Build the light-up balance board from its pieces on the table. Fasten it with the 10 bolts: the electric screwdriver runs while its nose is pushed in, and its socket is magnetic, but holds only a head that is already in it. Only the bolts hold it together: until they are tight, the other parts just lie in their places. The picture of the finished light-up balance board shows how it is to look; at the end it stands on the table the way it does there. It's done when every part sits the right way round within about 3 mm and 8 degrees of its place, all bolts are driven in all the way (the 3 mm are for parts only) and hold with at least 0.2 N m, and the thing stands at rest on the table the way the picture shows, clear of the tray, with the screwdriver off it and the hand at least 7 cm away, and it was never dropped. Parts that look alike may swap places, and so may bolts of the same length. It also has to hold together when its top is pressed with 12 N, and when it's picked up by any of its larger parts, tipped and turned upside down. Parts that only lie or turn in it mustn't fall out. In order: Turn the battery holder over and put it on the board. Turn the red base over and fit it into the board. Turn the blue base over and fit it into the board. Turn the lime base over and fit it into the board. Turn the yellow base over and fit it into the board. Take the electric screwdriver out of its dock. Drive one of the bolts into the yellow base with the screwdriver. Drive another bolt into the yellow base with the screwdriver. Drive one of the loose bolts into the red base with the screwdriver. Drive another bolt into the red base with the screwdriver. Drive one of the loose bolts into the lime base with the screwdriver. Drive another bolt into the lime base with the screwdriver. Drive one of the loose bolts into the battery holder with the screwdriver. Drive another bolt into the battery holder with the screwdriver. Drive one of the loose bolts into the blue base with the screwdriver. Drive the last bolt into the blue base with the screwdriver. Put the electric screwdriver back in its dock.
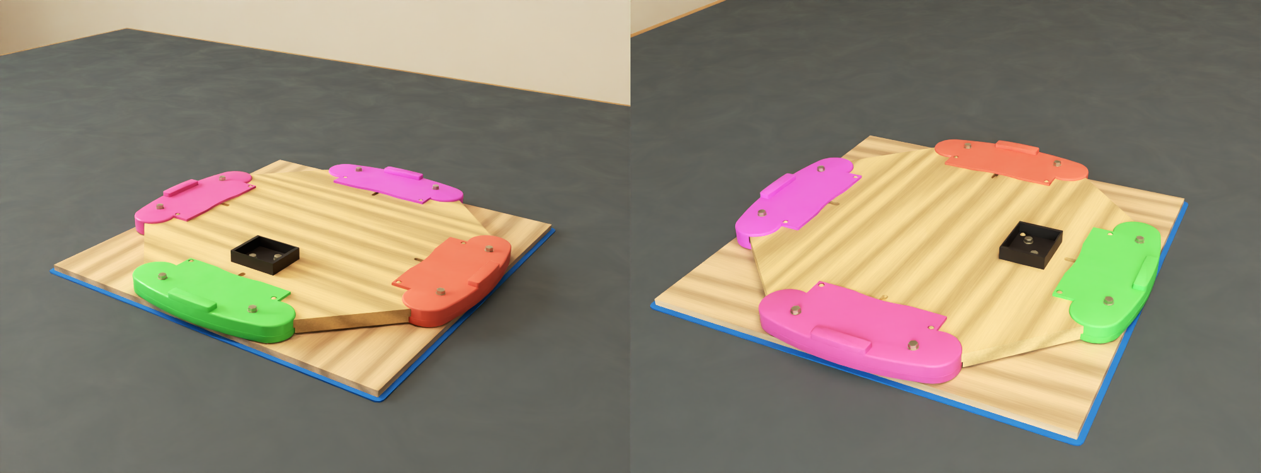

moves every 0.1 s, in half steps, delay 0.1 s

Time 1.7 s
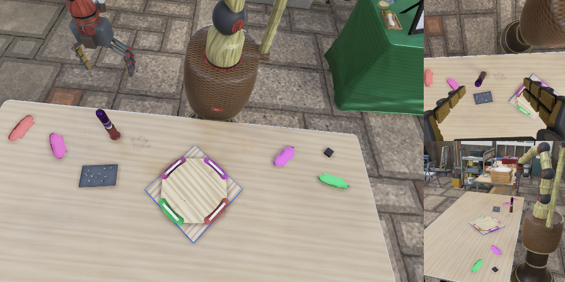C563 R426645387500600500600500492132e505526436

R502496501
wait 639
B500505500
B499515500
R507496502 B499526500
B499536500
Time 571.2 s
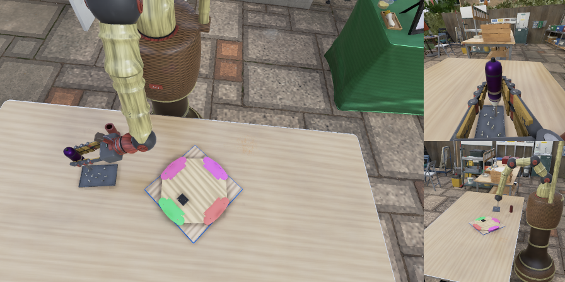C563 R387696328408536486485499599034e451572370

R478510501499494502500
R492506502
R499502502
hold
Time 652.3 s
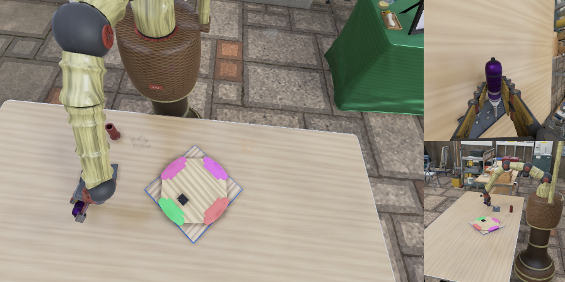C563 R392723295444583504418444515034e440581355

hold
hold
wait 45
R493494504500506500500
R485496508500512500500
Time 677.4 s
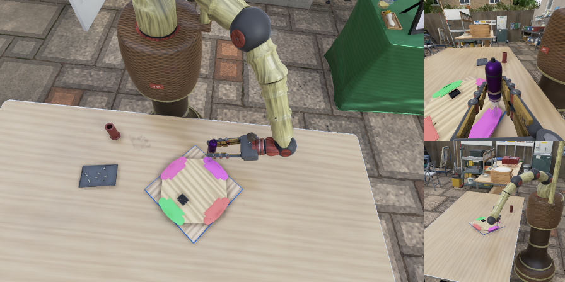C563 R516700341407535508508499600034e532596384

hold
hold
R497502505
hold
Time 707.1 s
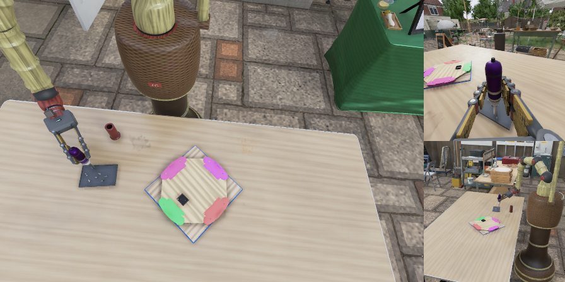C563 R389703332552535422417500445034e374578402

R482498502500494502500
R482498502499494502500
R482498500500494500500
R482498500500494500500
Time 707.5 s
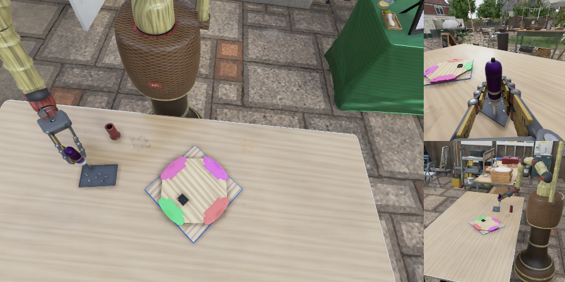C563 R385703332555535424419500442034e372579403

R482498500500494502500
R486498501499494502500
R488498503499494502500
R495498503
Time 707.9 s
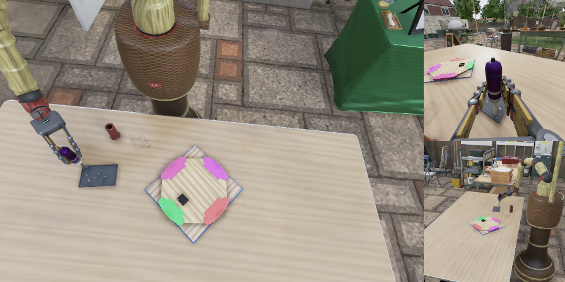C563 R381703332558535427422500438034e370581403

R499496502
R502494501
R502492501
R502488501
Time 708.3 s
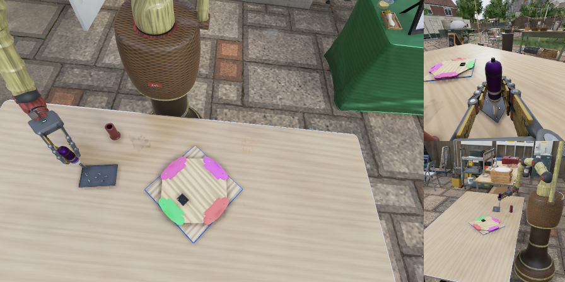C563 R380703332559535427423500437034e370581404

R500484502
R502482501
R504486501500500502500
R510488498503498505500
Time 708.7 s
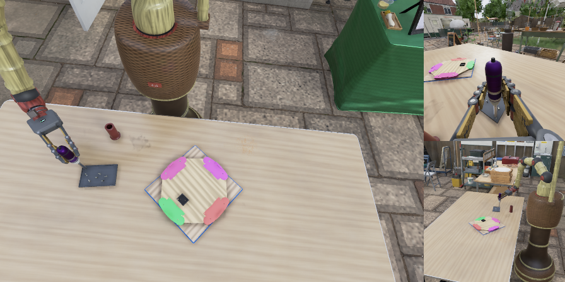C563 R380701332559535427423500437034e370578404

R515490492509496510500
R523490484512496516500
R530492480516496521500
R538496478520494524500
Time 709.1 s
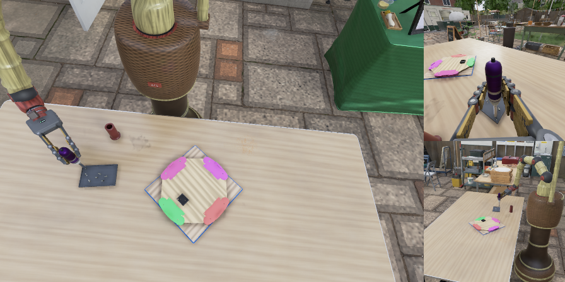C563 R383700330558543431424498435034e374573401

R540500478523492527500
R539506476522492530500
R539508476522492530500
R540512478521494528500
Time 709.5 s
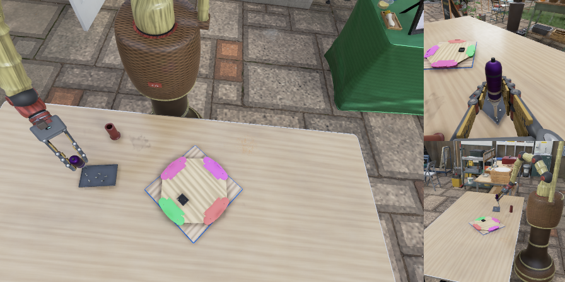C563 R392702324549566443428494430034e389559392

R538512478521494528500
R539516482521492528500
R536516481522492530500
R535520483522494530500
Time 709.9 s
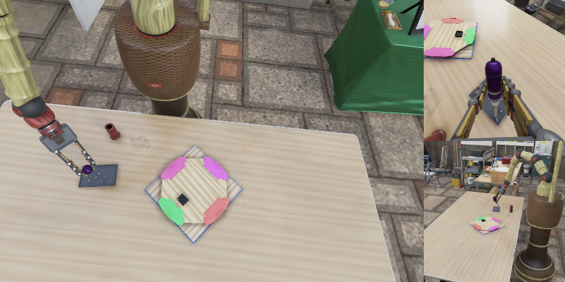C563 R399706320538581456433492426034e399554386

R533522485521494528500
R532526488523494527500
R530528486522494530500
R530528486521492528500
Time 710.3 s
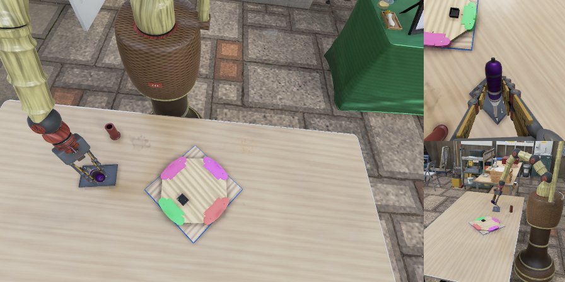C563 R405712316522594473438491422034e412553377

R528526489518494524500
R523524492516494521500
R519524495513496519500
R516520496513496517500
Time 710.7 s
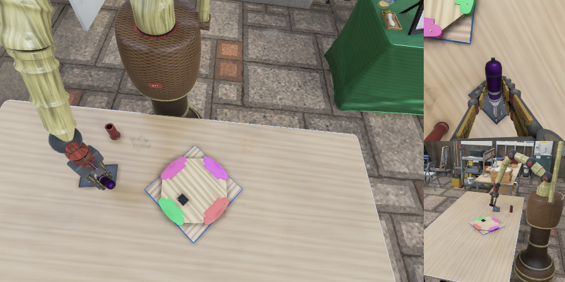C563 R411718313505599487444492418034e422555367

R510514500510498514500
R504508501506498509500
hold
hold
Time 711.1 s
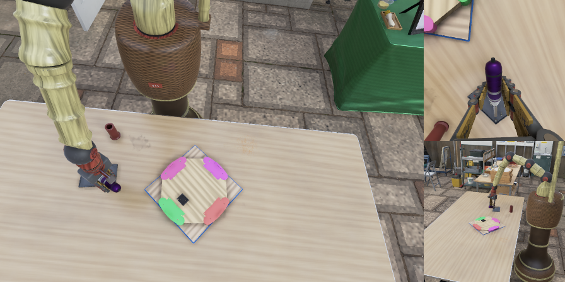C563 R413723312496600494446493416034e429560362

hold
hold
hold
hold
hold
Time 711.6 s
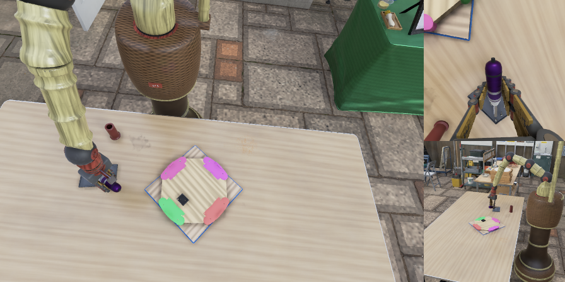C563 R413723312496600494446493416034e428560362

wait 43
R497498505500500502500
R492500508
R488502511
R486500512
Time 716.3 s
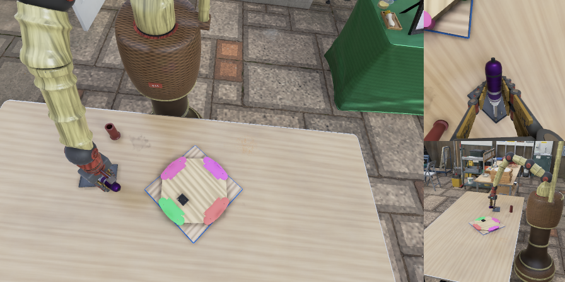C563 R412724313495600495446493416034e428560362

R488500509
R489498507
R493498506
R495498505
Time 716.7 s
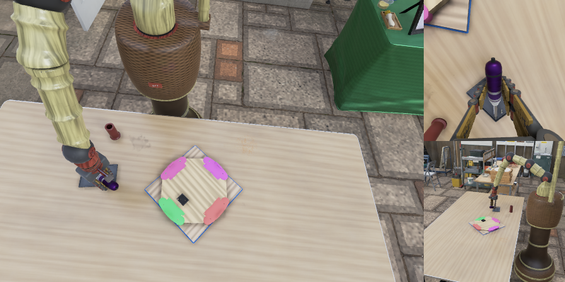C563 R409725314495600495446493416034e426561363

R496496507
R494496508
R491496506
R493496506
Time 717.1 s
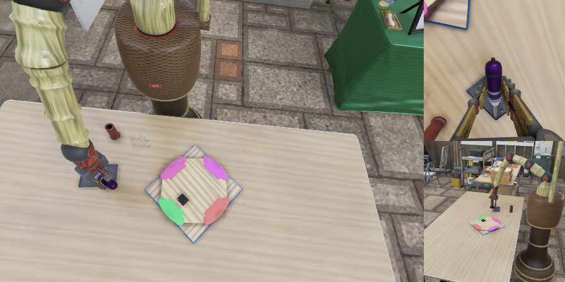C563 R408725315495600495447493416034e425561363

R495496505
R497496505
hold
R499496502
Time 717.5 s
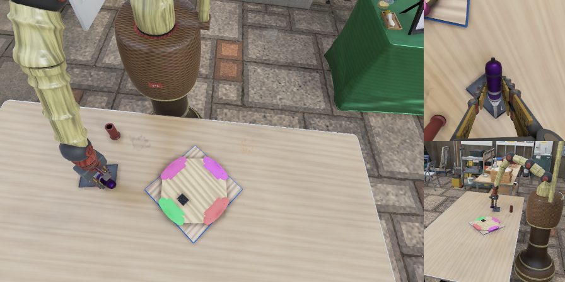C563 R407725316494600495446493416034e424561363

R497496503
hold
R499496504
R499496504
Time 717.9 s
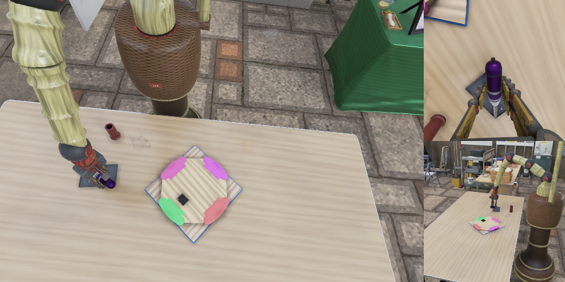C563 R406725316495600495446493416034e424561363

hold
hold
R500494502
R504494499
R508492498
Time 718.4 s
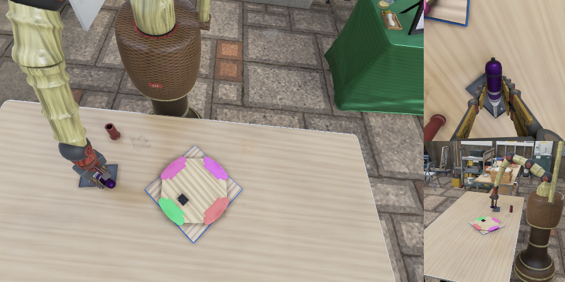C563 R406725316495600495447493416034e424561363

R511490495
R515488494
R517488494
R517488492
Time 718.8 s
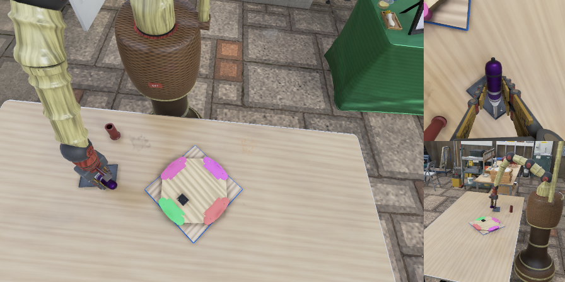C563 R409724315495600495446493416034e425560363

R517486492
R511488495
hold
hold
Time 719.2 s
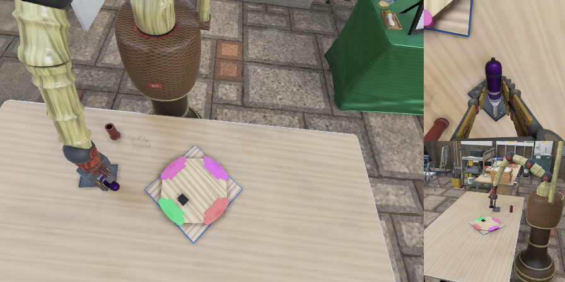C563 R411723313495600495446493416034e428559363

hold
hold
hold
hold
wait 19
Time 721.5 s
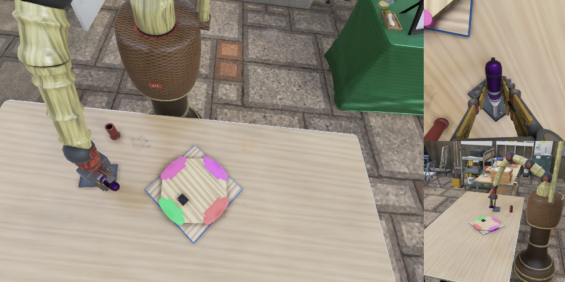C563 R411723313495600495446493416034e428559363

hold
hold
hold
hold
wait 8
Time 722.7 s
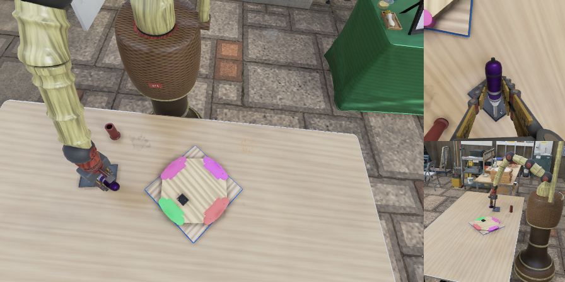C563 R411723313495600495446493416034e428559363

hold
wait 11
R505492503
R511488503500498498500
R526480506499496494500
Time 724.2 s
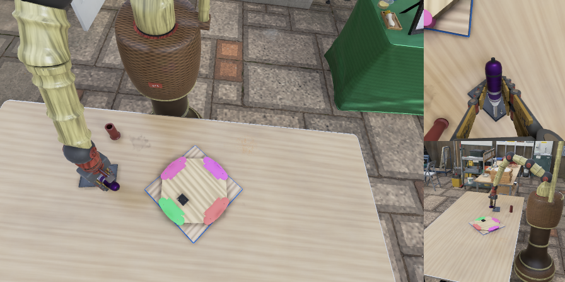C563 R412723313495600495446493416034e428559363

R543472508497496488500
R563464511496494484500
R575458512497490478500
R586456514496488476500
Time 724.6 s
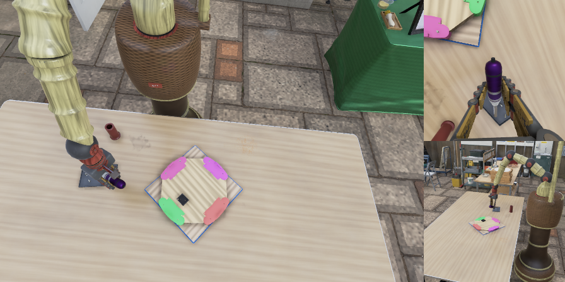C563 R420718314502600493449495414034e430554365

R591456517496488474500
R593456518495488472500
R595456516495488472500
R597458515495488470500e517486502
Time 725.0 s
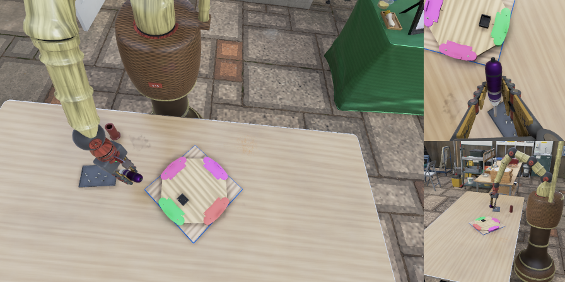C563 R441709317522597490457501410034e436546369

R601460516495488470500
R601462516493488471500
R599464519495486470500
R599464519494486468500
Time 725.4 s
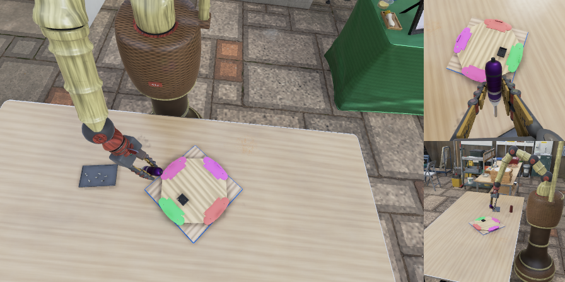C563 R460702319539591488464504407034e440543370

R597464519494486467500
R599468517494486467500
R598470515494486467500
R598474515492486467500
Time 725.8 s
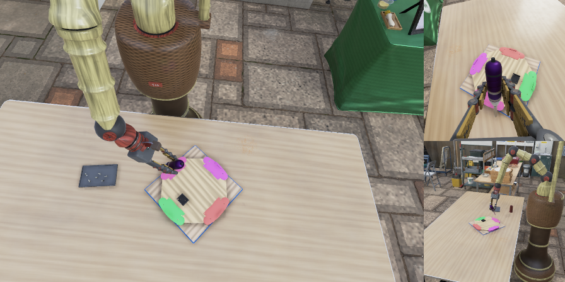C563 R481696322560580489475506403034e444544370

R597478517492484467500e525538469
R597480515494484467500
R597482515494486467500
R597490517494486467500
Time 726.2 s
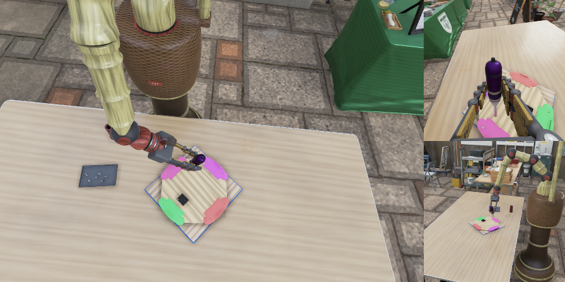C563 R502691324577564493487505401034e450549366

R595490516494486467500
R585496512494488468500
R573504511494490475500
R551510508495492481500
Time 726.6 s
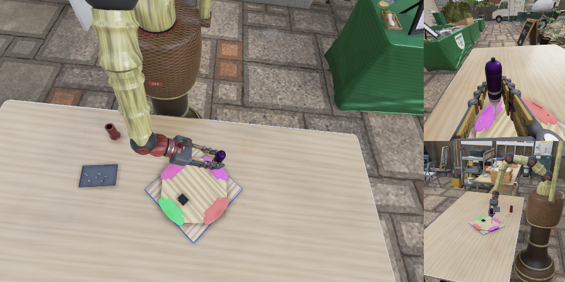C563 R522691326589545499498502400034e458560361

R531512507497494488500
R512512505498498492500
R503508503
hold
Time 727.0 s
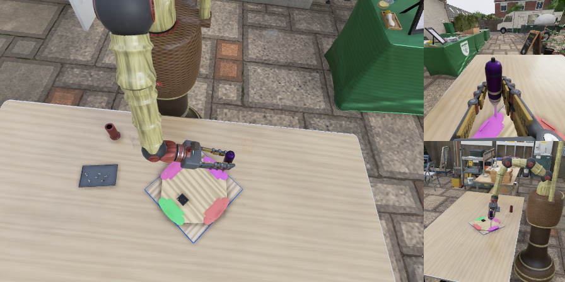C563 R530694327593536502502499400034e463569359

hold
hold
hold
hold
hold
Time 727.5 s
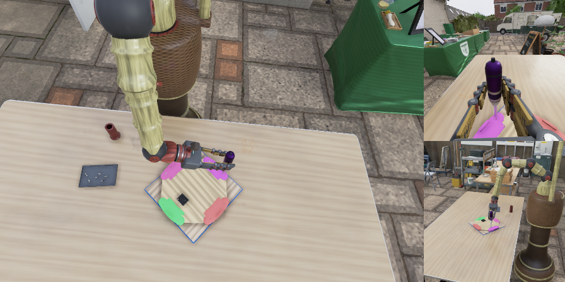C563 R530695327593535502502499400034e463570358

hold
hold
hold
hold
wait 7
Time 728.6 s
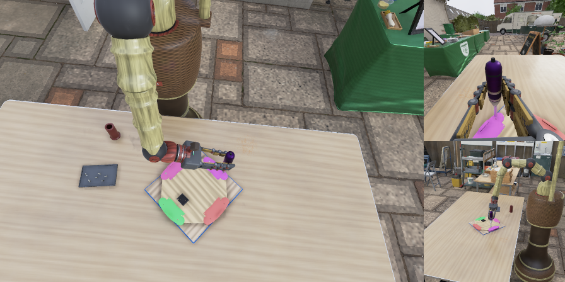C563 R530695327593535502502499400034e463570358

hold
hold
hold
hold
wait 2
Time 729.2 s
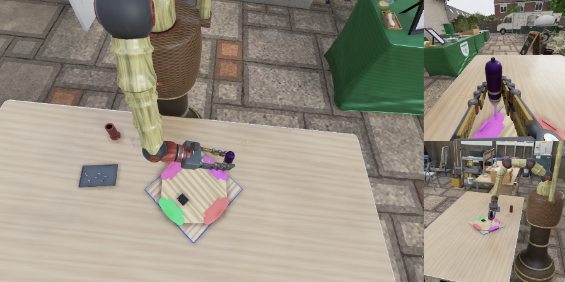C563 R530695327593535502502499400034e463570358

hold
hold
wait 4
R497496503
R496500501
